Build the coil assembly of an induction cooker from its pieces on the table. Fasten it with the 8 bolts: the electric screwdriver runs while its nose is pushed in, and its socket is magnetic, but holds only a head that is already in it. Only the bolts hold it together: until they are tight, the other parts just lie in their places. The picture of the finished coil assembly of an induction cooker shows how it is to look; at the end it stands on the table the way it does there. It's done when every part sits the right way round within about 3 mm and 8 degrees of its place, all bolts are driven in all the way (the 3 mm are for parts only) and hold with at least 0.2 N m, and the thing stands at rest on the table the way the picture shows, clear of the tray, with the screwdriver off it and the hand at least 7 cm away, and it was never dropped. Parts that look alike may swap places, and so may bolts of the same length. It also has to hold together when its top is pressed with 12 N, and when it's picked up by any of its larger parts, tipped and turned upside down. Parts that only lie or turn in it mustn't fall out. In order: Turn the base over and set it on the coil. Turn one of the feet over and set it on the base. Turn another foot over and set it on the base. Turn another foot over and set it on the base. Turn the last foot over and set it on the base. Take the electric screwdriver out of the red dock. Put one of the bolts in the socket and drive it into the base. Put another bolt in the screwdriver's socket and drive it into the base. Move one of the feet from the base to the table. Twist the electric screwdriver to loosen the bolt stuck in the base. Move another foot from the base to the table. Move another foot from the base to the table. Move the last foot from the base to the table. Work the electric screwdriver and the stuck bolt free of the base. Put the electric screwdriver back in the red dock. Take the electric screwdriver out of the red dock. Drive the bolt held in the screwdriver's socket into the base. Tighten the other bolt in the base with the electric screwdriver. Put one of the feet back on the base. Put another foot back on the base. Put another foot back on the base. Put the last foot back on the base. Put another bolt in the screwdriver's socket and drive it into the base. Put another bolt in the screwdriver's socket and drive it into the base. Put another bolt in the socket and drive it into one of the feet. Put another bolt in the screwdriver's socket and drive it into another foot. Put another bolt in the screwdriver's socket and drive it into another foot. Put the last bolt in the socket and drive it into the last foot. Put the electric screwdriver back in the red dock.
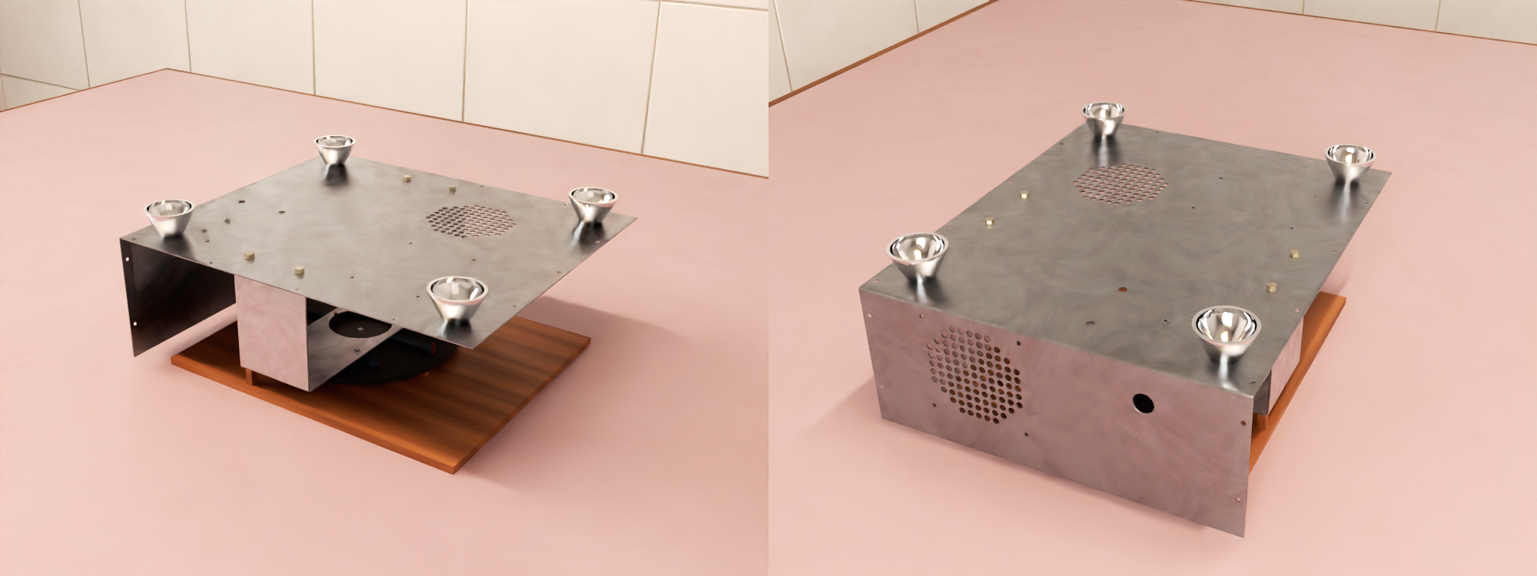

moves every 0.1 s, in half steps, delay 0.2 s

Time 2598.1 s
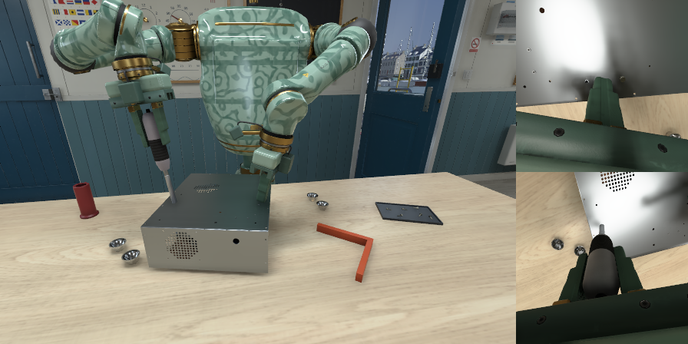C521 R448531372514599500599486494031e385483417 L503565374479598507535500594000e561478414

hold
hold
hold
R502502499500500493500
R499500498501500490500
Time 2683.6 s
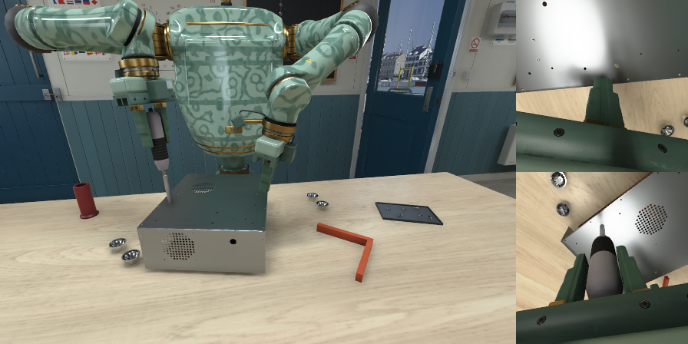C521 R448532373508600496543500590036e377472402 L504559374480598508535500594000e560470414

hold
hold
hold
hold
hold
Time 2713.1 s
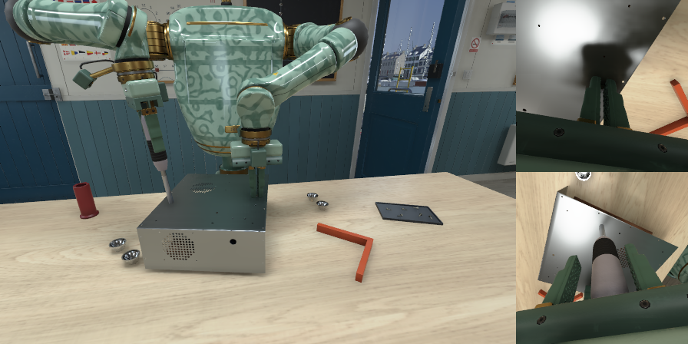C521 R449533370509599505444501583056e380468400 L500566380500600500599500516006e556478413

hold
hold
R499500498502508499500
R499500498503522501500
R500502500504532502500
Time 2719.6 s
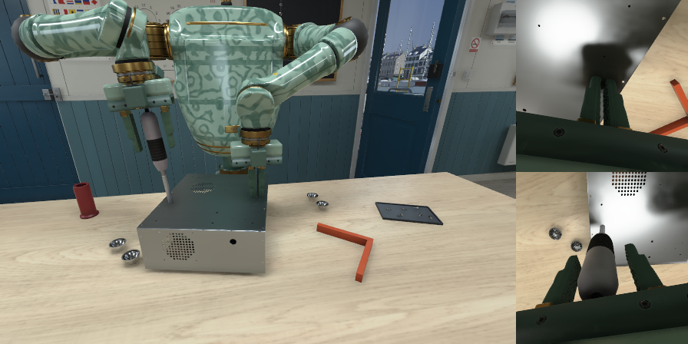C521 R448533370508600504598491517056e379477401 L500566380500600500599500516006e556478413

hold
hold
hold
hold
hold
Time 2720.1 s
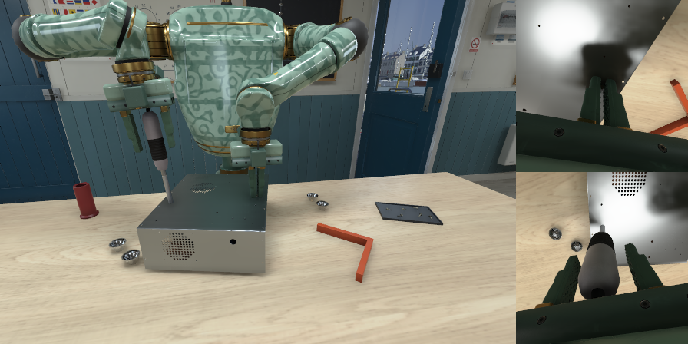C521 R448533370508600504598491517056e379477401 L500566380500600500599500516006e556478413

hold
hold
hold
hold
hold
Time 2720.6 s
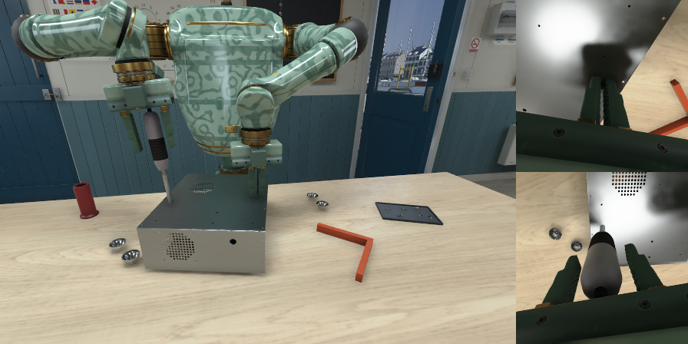C521 R448533370508600504598491517056e379477401 L500566380500600500599500516006e556478413

hold
hold
hold
hold
hold
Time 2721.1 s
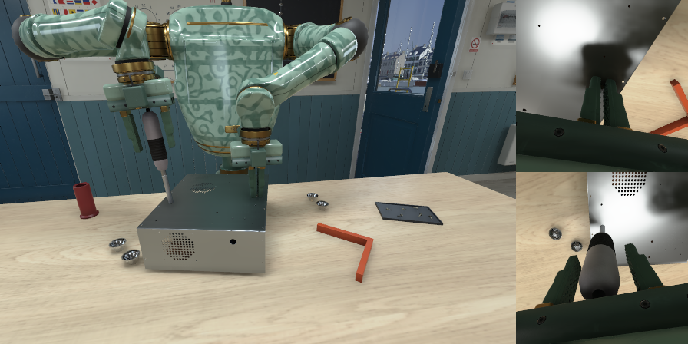C521 R448533370508600504598491517056e379477401 L500566380500600500599500516006e556478413

hold
hold
R500500500499502498500
R500500504496502498500
R500502507493500497500
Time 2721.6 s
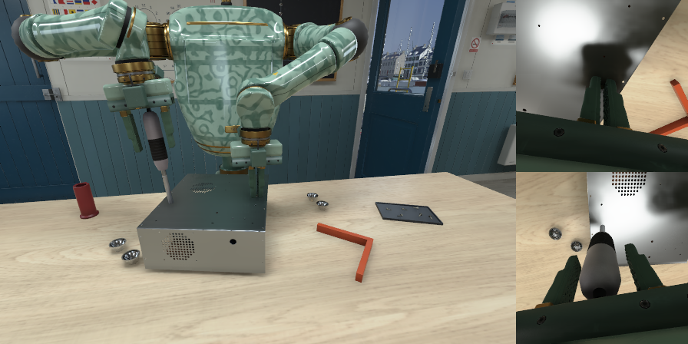C521 R448533370509600503598491516056e379477401 L500566380500600500599500516006e556478413

R499502505492500498500
R499500503
R500500500499500498460
R500500500500500500460
R500502500500500500460
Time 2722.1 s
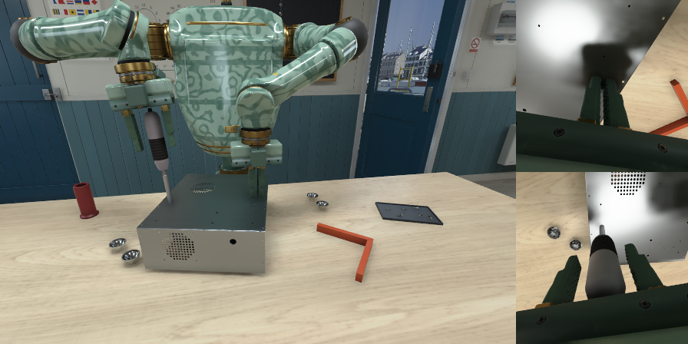C521 R448533372511599499598490516041e377478403 L500566380500600500599500516006e556478413

R500500500500500500490
R500502500500500500490
R500500500502500499490
hold
hold
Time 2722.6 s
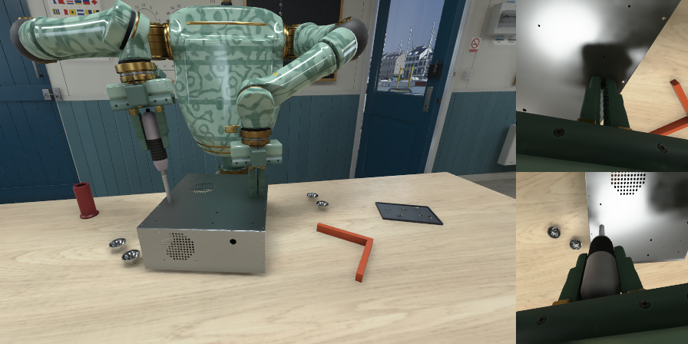C521 R448533372510600498598491516031e377478402 L500566380500600500599500516006e556478413

hold
hold
hold
hold
hold
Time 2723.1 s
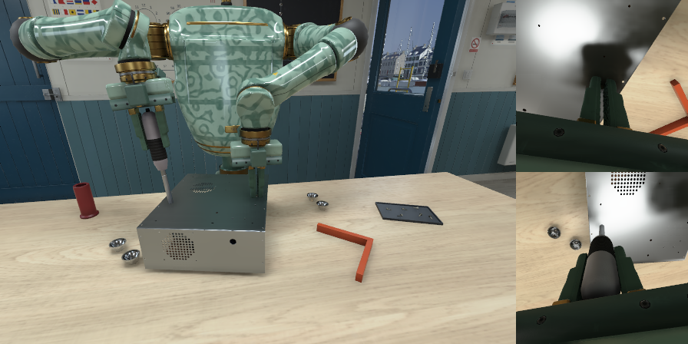C521 R448533372511599499598490516031e376478403 L500566380500600500599500516006e556478413

R502504499
R502502499
hold
hold
hold
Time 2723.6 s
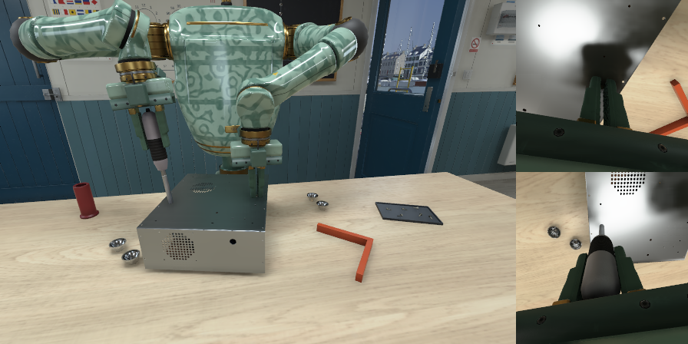C521 R448533372510600499598491516030e377478403 L500566380500600499599500516006e556478413

hold
hold
hold
hold
hold
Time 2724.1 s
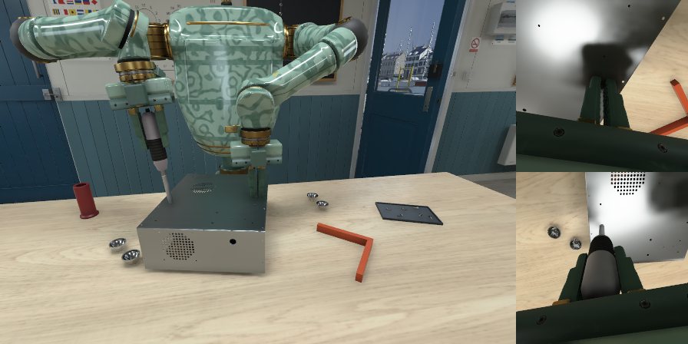C521 R448533372510599499598490516031e376478403 L500566380500600499599500516006e556478413

hold
hold
hold
hold
hold
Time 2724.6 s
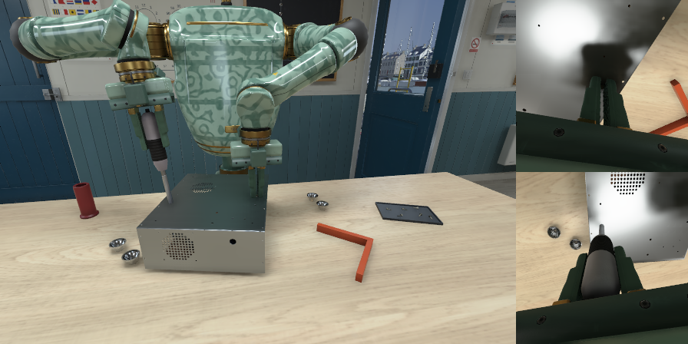C521 R448533372510599499598490516031e377478403 L500566380500600500599500516006e556478413

hold
hold
hold
hold
hold
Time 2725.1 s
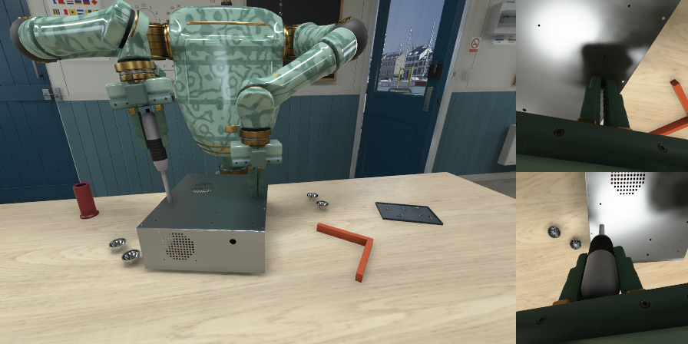C521 R448533372510599498598490516031e377478403 L500566380500600499599500516006e556478413

hold
hold
hold
hold
hold
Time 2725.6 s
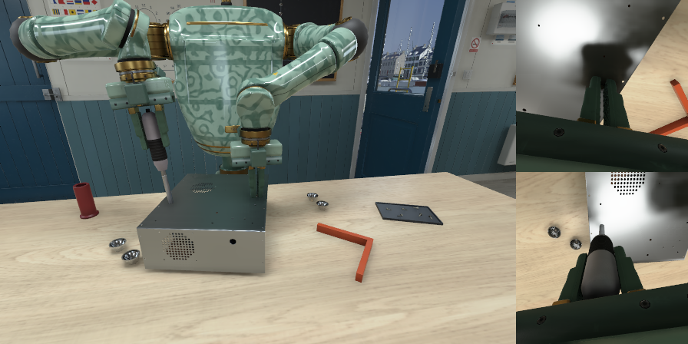C521 R448533372510599499598490516031e377478403 L500566380500600499599500516006e556478413

hold
hold
hold
hold
hold
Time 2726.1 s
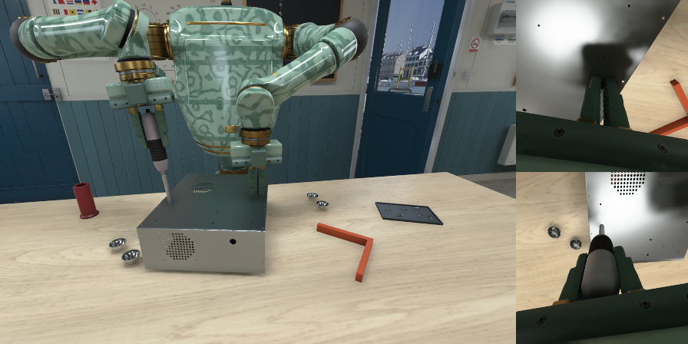C521 R448533372510599499598490516031e377478403 L500566380500600499599500516006e556478413

hold
hold
hold
R500504500
R497500499504500495500
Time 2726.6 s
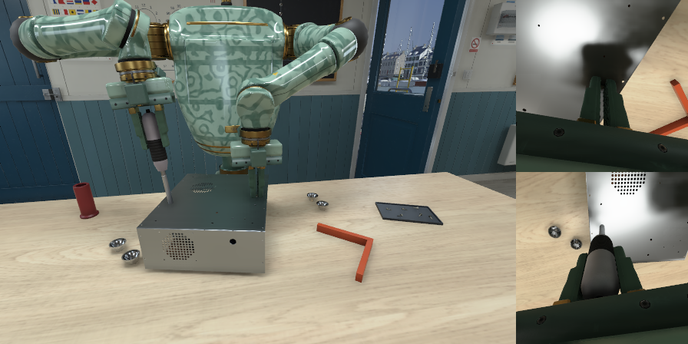C521 R448533372509600498598491516031e377478403 L500566380500600499599500516006e556478413

R495496499505500492500
R491496496506500490500
R492492495504500488500
R492490495504500488500
R492492495503498489500
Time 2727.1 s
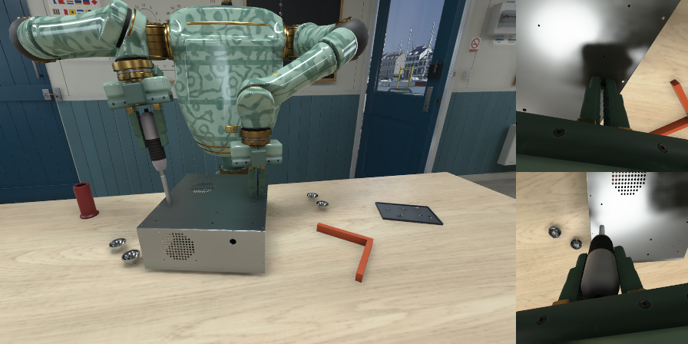C521 R447532372512599499598489516031e375478404 L500566380500600500599500516006e556478413

R492494495504500488500
R491496493504500488500
R491498493506498487500
R491496493506500487500
hold
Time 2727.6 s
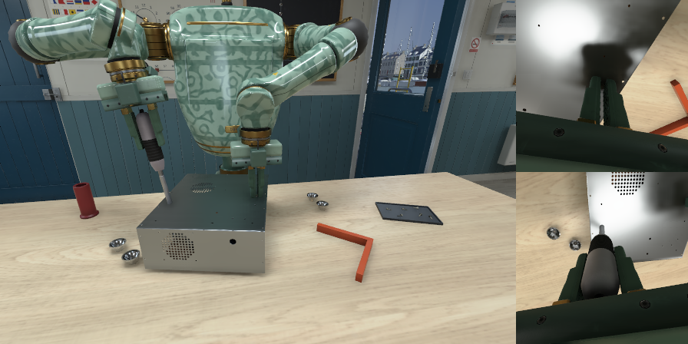C521 R446532371516599501597484516031e373479405 L500566380500600500599500517006e555478413

hold
R495496496503498489500
hold
hold
hold
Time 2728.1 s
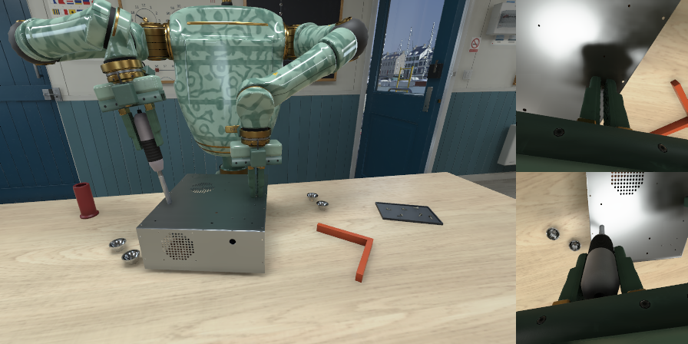C521 R445532371517599501597483516031e373479405 L500566380500600499599500516006e555478413

hold
hold
hold
hold
hold
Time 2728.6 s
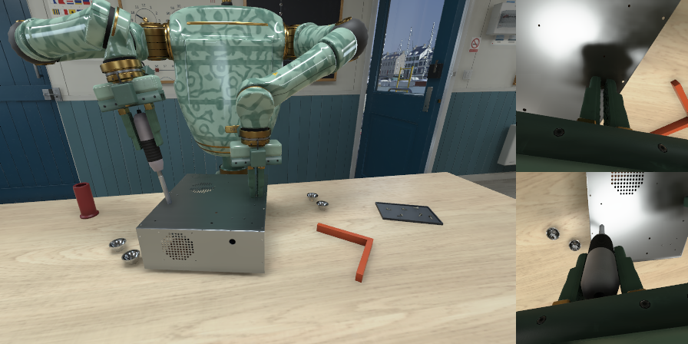C521 R445532371516599501597484516031e373479405 L500566380500600499599500516006e555478413

R495496496
R495496496504500488490
R492496495503500486490
R491498496504498484490
R491498496
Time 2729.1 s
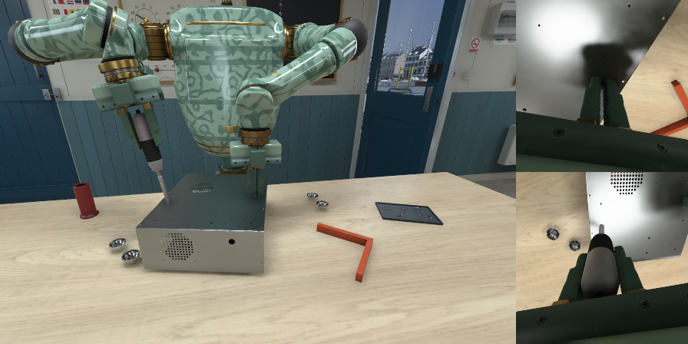C521 R444532371519598502597481516031e372479406 L500566380499600499599501517006e555478413

R491498496503500486500
R491498496504500484500
R492496498
R495496496504498488500
hold
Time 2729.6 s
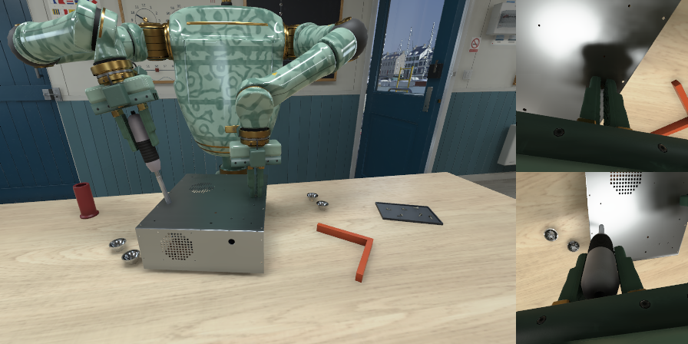C521 R443532371522597501596478515031e369480408 L499566380500600499599501516006e555479413

hold
hold
hold
hold
hold
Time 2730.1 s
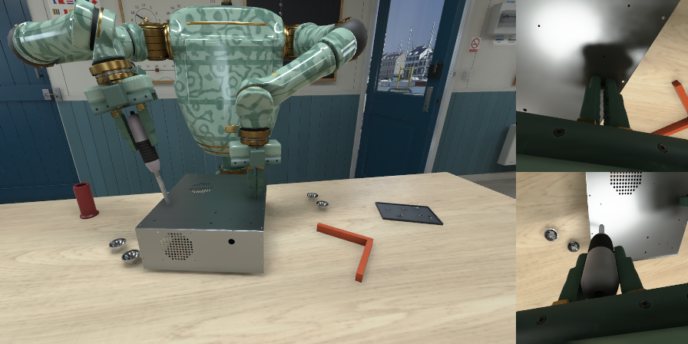C521 R443532370522598502596478516031e369480408 L499566380499600499599501516006e555479413

hold
Re490520511
hold
hold
hold
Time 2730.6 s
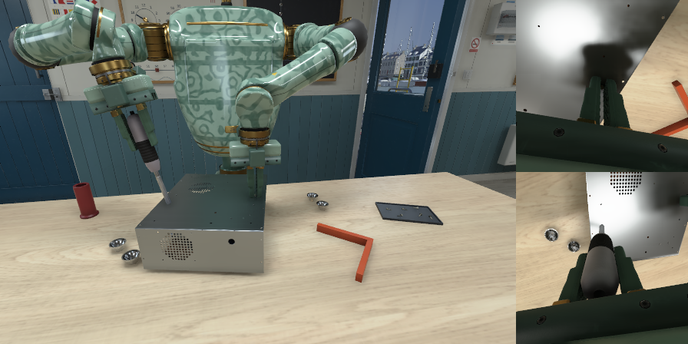C521 R443532370523597502596477516031e369482408 L499566380499600499599501516006e555479413

R496498498502500485500
R495498496
R493498497504498484500
R493498497503498482500
R493498497
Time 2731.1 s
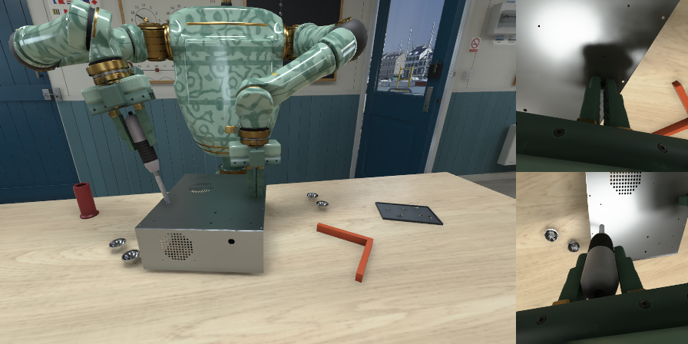C521 R442532370525597503595475516031e368482409 L499566380499600499599501516007e555479413

R495500496505500485500
R492498498504500484500
R489498497503498482500
R491500496
R492498495
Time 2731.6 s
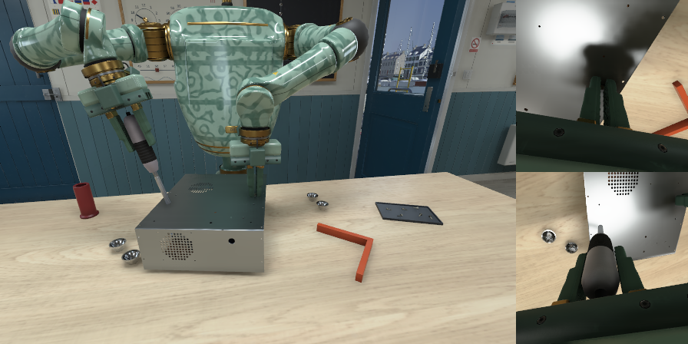C521 R441532370529596503594471516031e366483411 L499565380499600499599501516006e556479413

R493498497
hold
hold
hold
hold
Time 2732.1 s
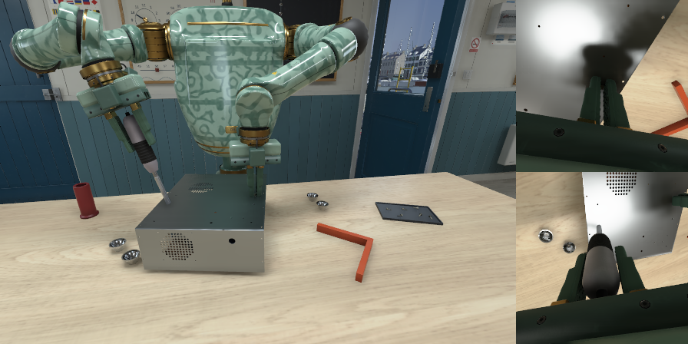C521 R441532370530595503594470516032e366483411 L499565380500600499599501516006e555478413

hold
hold
hold
hold
R496498498501500490500
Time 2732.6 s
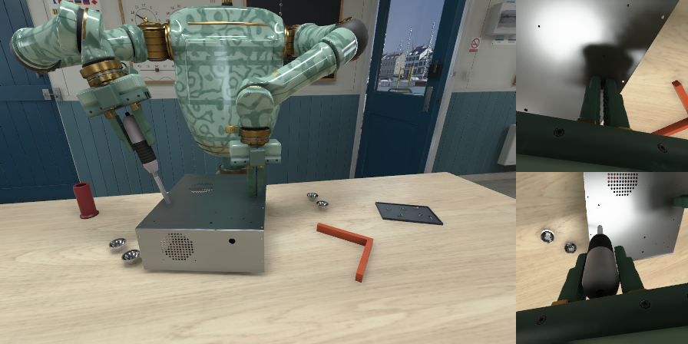C521 R441532370529596504594471516032e367483410 L499565380499600499599501516006e555478413

R499496498500500496500
R503494498502500499500
R506494499501500502500
R509496499501500502500
R510492501500500500490
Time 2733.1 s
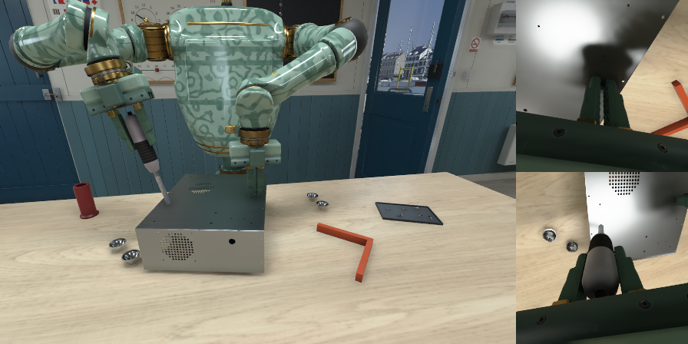C521 R442532370523597503596476515030e369482408 L499566380500600500599500516007e555479413

R512492500499498503490
R512492500500498504490
R512492500500500504500
R514490501501500506500
R511492498502500503500
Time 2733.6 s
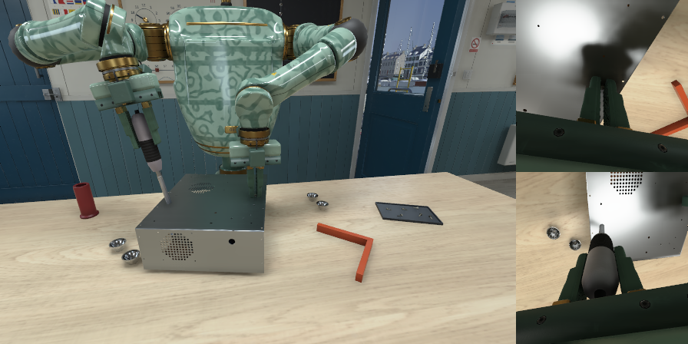C521 R445531371516599501597484516031e373480405 L499566380500600499599500516006e555479413

hold
hold
hold
hold
R502496499500500496490
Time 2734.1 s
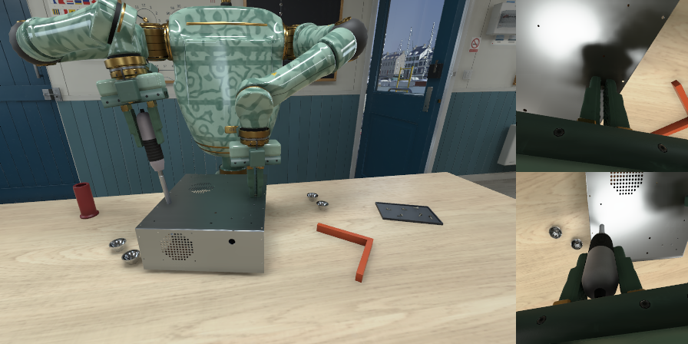C521 R446531371512599501598488516031e375479403 L499566380500600499599500516006e556479413

R500496500500500496490
R501496497501500495490
R501496497501500495490
R502496499500500496490
hold
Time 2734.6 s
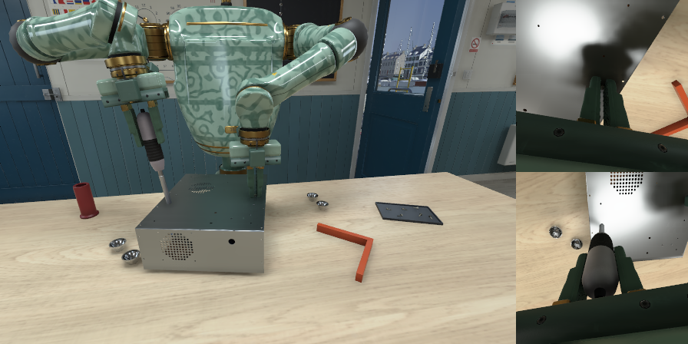C521 R446531371512599501598488516031e375479404 L499566380500600499599501516006e555479413

R502498499501500495514
hold
hold
hold
hold
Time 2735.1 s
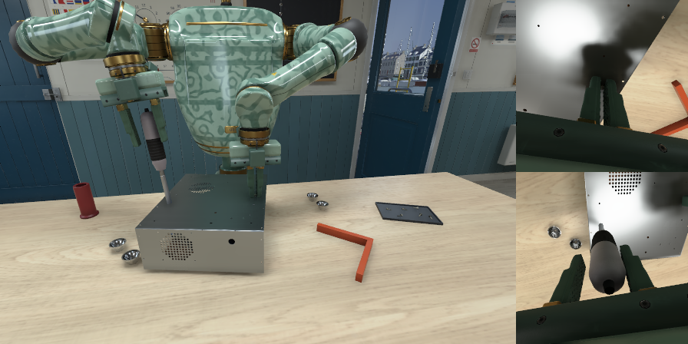C521 R446530371514599501598486516045e375479404 L499566380500600499599501516006e556479413

hold
hold
hold
hold
hold
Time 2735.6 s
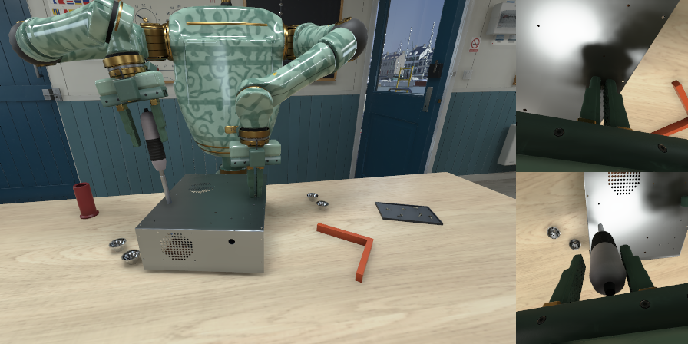C521 R446530371515599501598485516045e374479404 L499566380500600499599501516006e556479413

hold
hold
hold
hold
hold
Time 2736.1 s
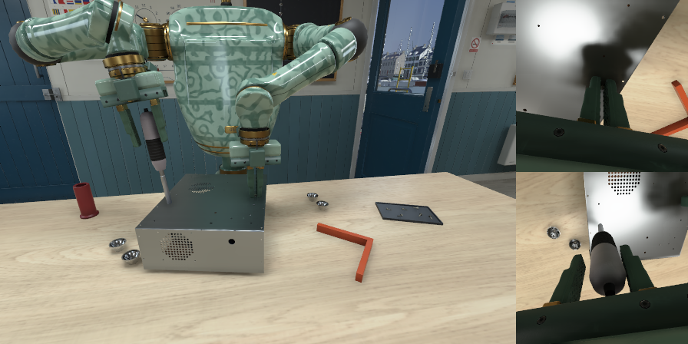C521 R446530371515599501598485516045e374479404 L499566380500600499599501516006e556479413

hold
hold
hold
hold
hold
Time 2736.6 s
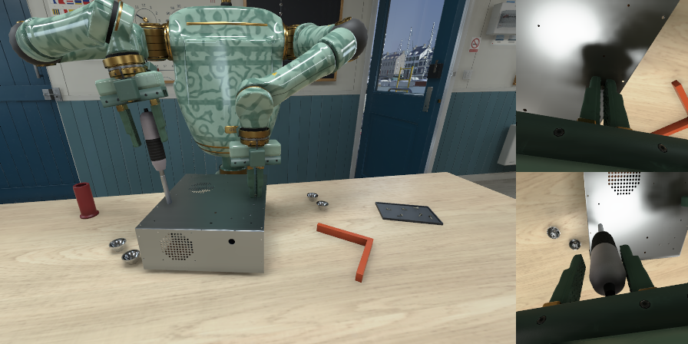C521 R446530371515599501598485516045e374479404 L499566380500600499599501516006e556479413

hold
hold
hold
hold
hold
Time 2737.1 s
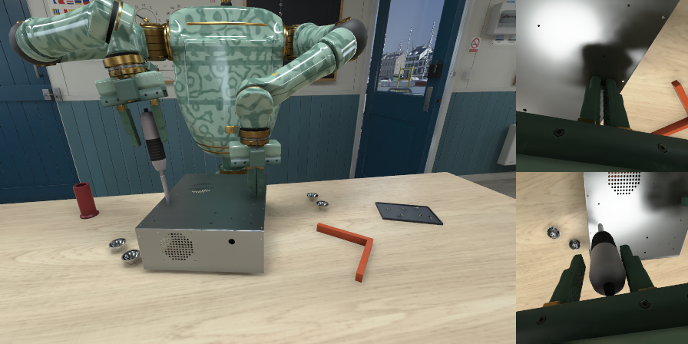C521 R446530371515599501598485516045e374479404 L499566380500600499599500516006e555479413

hold
hold
hold
hold
hold
